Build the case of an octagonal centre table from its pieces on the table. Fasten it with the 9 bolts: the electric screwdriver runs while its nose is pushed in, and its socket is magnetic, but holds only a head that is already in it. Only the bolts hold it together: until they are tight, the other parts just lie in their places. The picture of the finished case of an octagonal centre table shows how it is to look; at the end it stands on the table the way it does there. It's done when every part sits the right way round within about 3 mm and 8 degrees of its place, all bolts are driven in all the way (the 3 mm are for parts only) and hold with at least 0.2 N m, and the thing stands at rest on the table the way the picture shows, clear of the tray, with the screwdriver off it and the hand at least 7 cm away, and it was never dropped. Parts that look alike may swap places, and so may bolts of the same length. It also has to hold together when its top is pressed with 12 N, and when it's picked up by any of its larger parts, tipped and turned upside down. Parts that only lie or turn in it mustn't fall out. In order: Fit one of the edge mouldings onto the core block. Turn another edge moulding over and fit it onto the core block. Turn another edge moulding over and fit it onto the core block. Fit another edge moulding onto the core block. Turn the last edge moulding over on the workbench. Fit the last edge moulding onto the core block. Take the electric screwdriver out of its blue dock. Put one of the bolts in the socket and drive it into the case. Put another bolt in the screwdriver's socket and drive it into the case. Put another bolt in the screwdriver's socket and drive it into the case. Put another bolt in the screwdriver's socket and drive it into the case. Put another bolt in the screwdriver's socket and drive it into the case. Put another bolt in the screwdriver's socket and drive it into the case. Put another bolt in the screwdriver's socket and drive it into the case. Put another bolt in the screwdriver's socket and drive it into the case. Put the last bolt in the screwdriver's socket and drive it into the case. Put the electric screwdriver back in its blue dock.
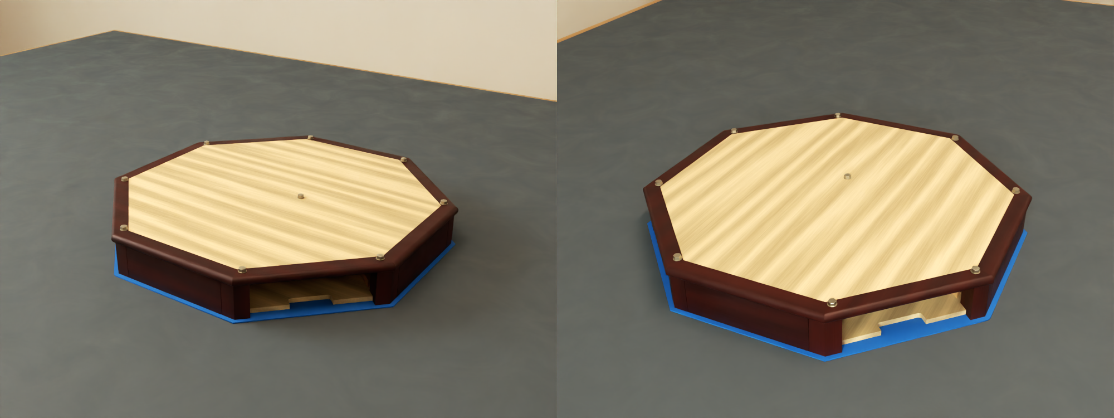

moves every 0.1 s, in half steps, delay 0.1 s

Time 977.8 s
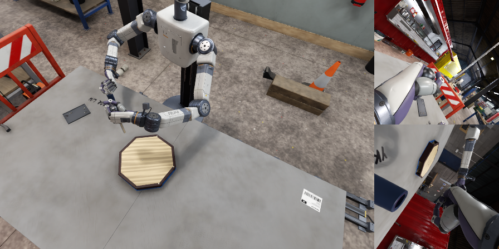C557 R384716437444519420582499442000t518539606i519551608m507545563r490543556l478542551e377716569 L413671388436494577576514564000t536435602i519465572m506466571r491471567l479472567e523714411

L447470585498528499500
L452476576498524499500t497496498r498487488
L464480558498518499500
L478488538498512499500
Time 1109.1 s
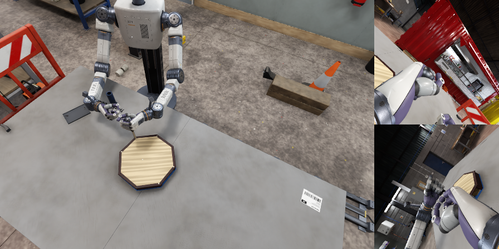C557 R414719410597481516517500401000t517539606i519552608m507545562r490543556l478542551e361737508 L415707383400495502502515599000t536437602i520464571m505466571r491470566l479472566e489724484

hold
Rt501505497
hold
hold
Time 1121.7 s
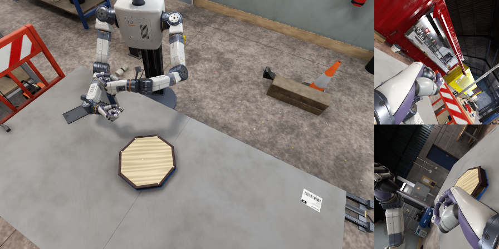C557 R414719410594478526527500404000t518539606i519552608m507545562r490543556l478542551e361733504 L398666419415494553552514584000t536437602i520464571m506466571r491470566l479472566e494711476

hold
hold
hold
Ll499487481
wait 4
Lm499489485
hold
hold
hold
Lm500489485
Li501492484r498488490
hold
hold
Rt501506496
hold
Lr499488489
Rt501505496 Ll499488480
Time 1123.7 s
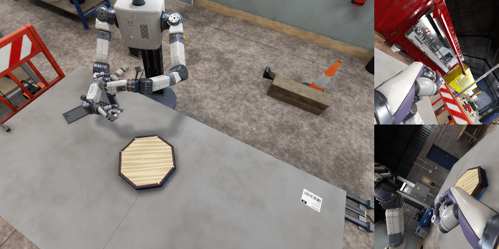C557 R414719410594478526527500404000t518539606i519552608m507545562r490543556l478542551e361733504 L398666419415494553552514584000t536437602i519464571m505466571r491470567l479472566e494711476

hold
hold
hold
hold
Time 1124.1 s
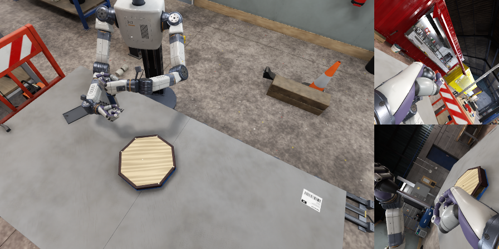C557 R414719410594478526527500404000t518539606i519551608m507545562r490543556l478542551e361733504 L398666419415494553552514584000t536437602i519464571m505466571r491470566l479472566e494711476

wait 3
Lm500489485
hold
Rt501506497 Li502492484
hold
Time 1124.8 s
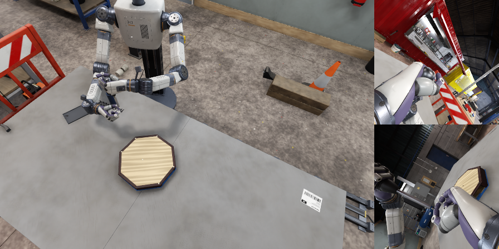C557 R414719410594478526527500404000t518539606i519551608m507545562r490543556l478542551e361733504 L398666419415494553552514584000t536437602i519464571m505466571r491470566l479472566e494711476

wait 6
Lr498488489
hold
hold
hold
hold
hold
R500498500
R499492502
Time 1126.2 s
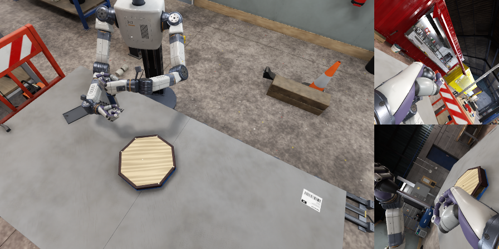C557 R414719410594478526527500404000t518539606i519551608m507545562r490543556l478542551e361733504 L398666419415494553552514584000t536437602i520464571m505466571r491470566l479472566e494711476

R497490501
hold
R499496502
R502498501
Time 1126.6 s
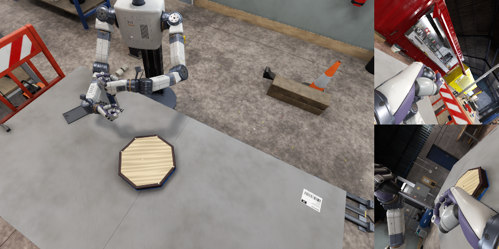C557 R414718410594478526527500404000t518539606i519551608m507545562r490543556l478542551e361733503 L398666419415494553552514584000t536437602i520464571m505466571r491470566l479472566e494711476

hold
R502498501 Lr499488489
R501498503
R498498503
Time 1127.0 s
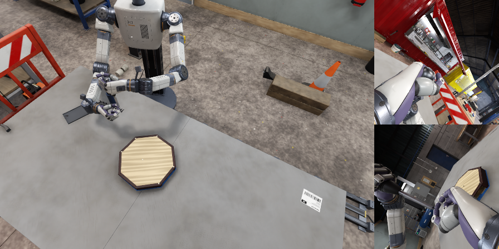C557 R414718410594478526527500404000t518539606i519551608m507545562r490543556l478542551e361733504 L398666419415494553552514584000t536437602i520464571m505466571r491470566l479472566e494711476

R496498499
hold
R499496497500498500500
R504496498500494500500
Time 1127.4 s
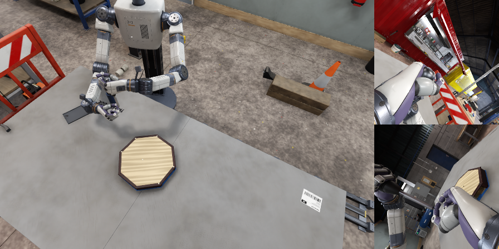C557 R414717410594478526527500404000t518539606i519551608m507545562r490543556l478542551e361733504 L398666419415494553552514584000t536437602i520464571m505466571r491470566l479472566e494711476

R506498499500490500500
R506500502500490500500
R505500503500492500500
R502500504500492500500
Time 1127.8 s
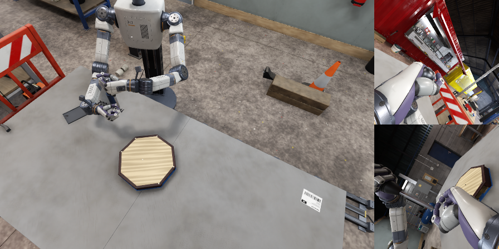C557 R414717410592478532533500406000t518539606i519551608m507545562r490543556l478542551e361730501 L398666419415495553552514584000t536437602i520464571m505466571r491470566l479472566e494711476

R498498503499498502500
R496498502499506502500
R494500501500514500500
R494500498500518500500
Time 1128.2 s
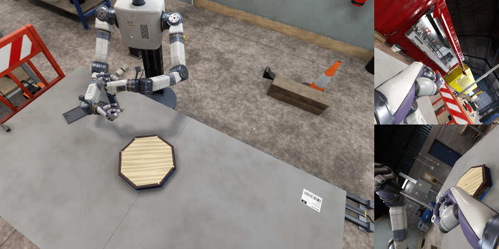C557 R414717410593479531532500405000t518539606i519551608m507545562r490543556l478542551e361730501 L398666419415494553552513585000t536437602i520464571m505466571r491470566l479472566e494711476

R497500498500518500500
R501498498500518500500e494522527 Li501492484
R504498501500512500500
R505498503500504500500
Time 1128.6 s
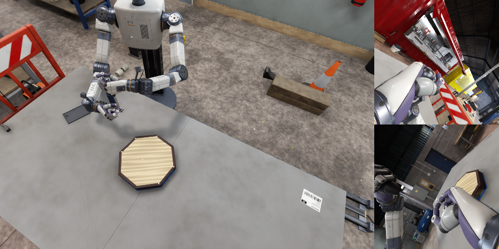C557 R414717410596479520521501402000t518539606i519551608m507545562r490543556l478542551e360735506 L398666419415494553552514584000t536437602i520464571m505466571r491470566l479472566e494711476

R503500502500494500500
R502500501500486500500
R500500500500486500500
R500502500
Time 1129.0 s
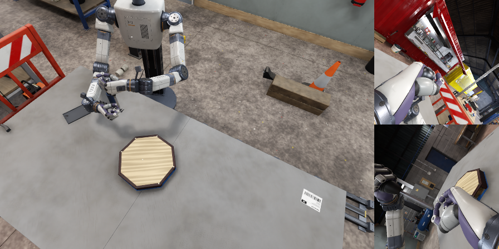C557 R414717410595479524525500403000t518539606i519551608m507545562r490543556l478542551e360734505 L398666419415495553552514584000t536437602i519464571m505466571r491470566l479472566e494711476

R500504500
Ll499487481
hold
Lr498488490
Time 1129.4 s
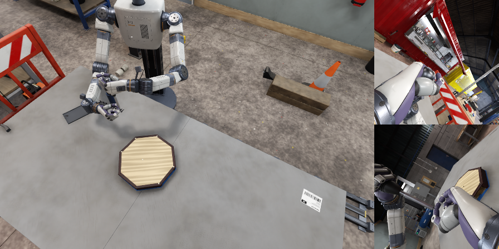C557 R414717410594479526527500404000t518539606i519551608m507545562r490543556l478542551e360732504 L398666419415494553552514584000t536437602i519464571m505466571r491470566l479472566e494711476

hold
hold
hold
Rt500506496
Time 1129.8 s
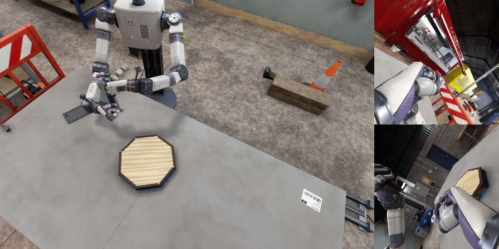C557 R414717410594479526527500404000t518539606i519551608m507545562r490543556l478542551e360732504 L398666419415494553552514584000t536437602i519464571m505466571r491470567l479472566e494711476

hold
Li502492484
hold
Lr499488489
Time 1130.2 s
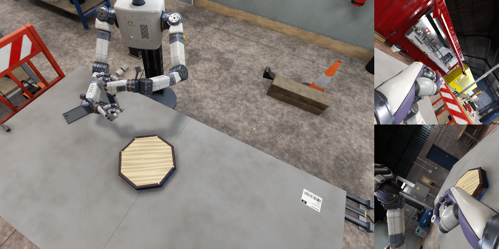C557 R414717410594479526527500404000t518539606i519551608m507545562r490543556l478542551e360732504 L398666419415494553552514584000t536437602i520464571m505466571r491470567l479472566e494711476

hold
hold
hold
hold
hold
hold
hold
hold
hold
Ll499488481
hold
hold
Lr498488489
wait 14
Lr499488489
hold
Rt500506496
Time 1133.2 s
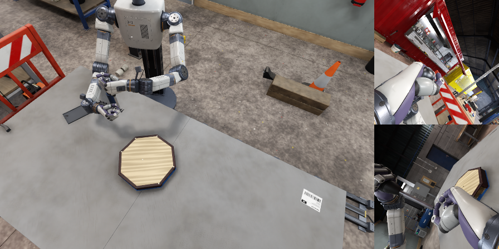C557 R414717410594479526527501404000t518539606i519551608m507545562r490543556l478542551e360732504 L398666419415494553552514584000t536437602i520464571m505466571r491470566l479472566e494711476

hold
Rt500505497
Li501492484
hold
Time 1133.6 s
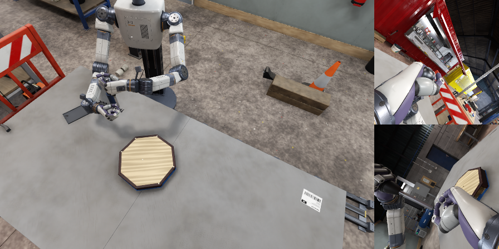C557 R414717410594479526527501404000t517540605i519552609m507545562r490543556l478542551e360732504 L398666419415494553552514585000t536437602i520464571m505466571r491470566l479472566e494711476

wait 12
Li502492484
Rt501504498 Ll498488481
hold
R499502502t500502499i500498499
Rt500499500i500501500
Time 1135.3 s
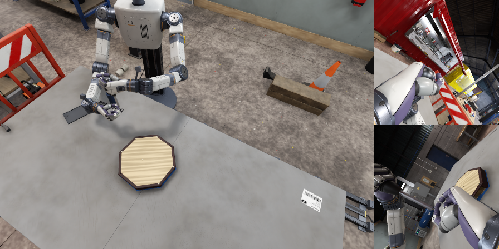C557 R414717410594479526527501404000t517540605i519552609m507545562r490543556l478542551e360732504 L398666419415494553552513585000t536437602i520464571m505466571r491470566l478472566e494711476

Rt500497500i500502500 Lr498488490l500487481
Rt500495500i499505500 Ll499488481
R500498500t500491501i499510500m500499503r500498502l500499502
Rt500495501m500498507r500499504l500499503
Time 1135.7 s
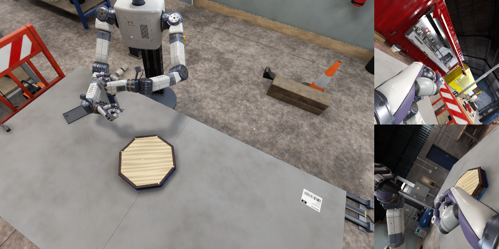C557 R414718410594479526527501404000t517537605i519554609m507545562r490543556l478542551e360732504 L398666419415494553552514584000t536437602i520464571m505466571r491470566l479472566e494711476

Ri499504499m500499508r500498507l501498506
Ri500501499m500499507l500499504
R489502498m500500505r500500504l500500503
R471506493m500500502r500500502l500500502
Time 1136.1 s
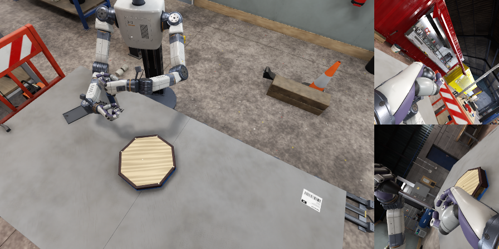C557 R414718410594479526527501404005t517532606i518562608m507543571r490541562l478540556e360732504 L398666419415494553552514584000t536437602i520464571m505466571r491470566l479472566e494711476

R445510493498500506500m499501502r500499503l501499503
R428514496496500514500
R418520504492498523500 L511502495498496499500r499488489
R416524512489498531500i500499500 L526506486498492499500
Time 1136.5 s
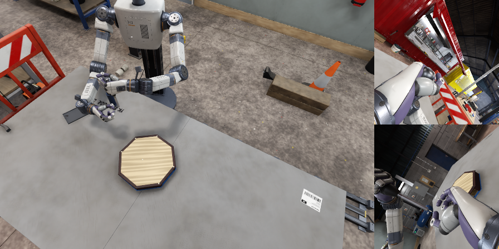C557 R405720409595483526527501404006t517532606i518562608m506544574r490540566l479539559e356730502 L398666419415494553552514585000t536437602i520464571m505466571r491470566l479472566e494711476

R417526517488498537500 L547512471498484499500
R416526519486498539500 L565518459498478499500l500487481e544508512
R415522516486498539500 L576522450498474499500
R414520515486498539500 L579522444498472499500
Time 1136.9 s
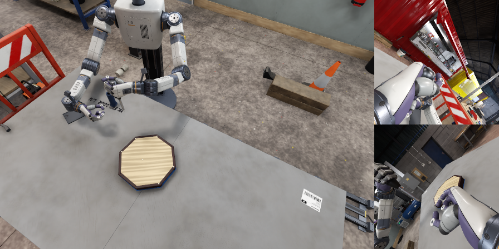C557 R388726412596508528528499404006t517532606i518562608m506544574r490540566l479539560e344726504 L406669413410494544543514589000t536437602i520464571m505466571r491470566l479472566e499713478

R414520515486498539500 L582522441500470500500
R416522514488500537500t500501500 L582524441500470500500
R416522514488500537500e448474514 L582526444499468497500
R416522514486498539500 L584526445499468497500i501492484l499488481
